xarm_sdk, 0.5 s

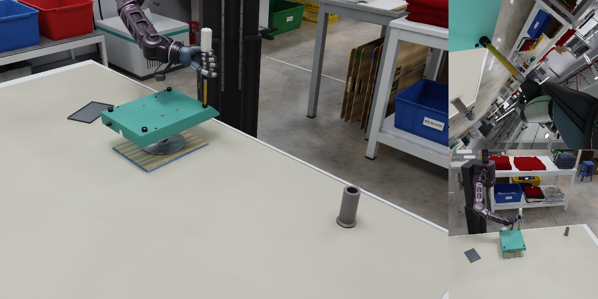R 531 -216 260, 92 39 -7, -40 90 -18, 0, tips 29 54 86, 17 32 56, 5 30 57, -8 27 53, -19 26 51. Base. Camera 1664 -489 705, -83 22 -51, 25 97 1
arm.set_servo_cartesian([531.4, -215.8, 260.3, -111.8, 78.9, -88.5])
arm.set_gripper_position(0)
arm.move_thumb(29.1, 54.2, 86.0)
arm.move_index(16.8, 31.8, 56.3)
arm.move_middle(4.5, 30.4, 56.7)
arm.move_ring(-7.7, 27.1, 53.0)
arm.move_little(-18.5, 26.0, 51.5)
base.move(0.0, 0.0, 0.0)

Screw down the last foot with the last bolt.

arm.set_servo_cartesian([530.3, -214.7, 258.9, -113.1, 78.8, -89.7])
arm.move_thumb(28.8, 56.2, 85.3)
arm.move_index(16.9, 37.9, 46.5)
arm.move_middle(4.7, 40.3, 50.5)
arm.move_ring(-9.6, 38.0, 45.7)
arm.move_little(-18.6, 35.1, 38.8)
base.move(-0.1, 0.0, 0.0)
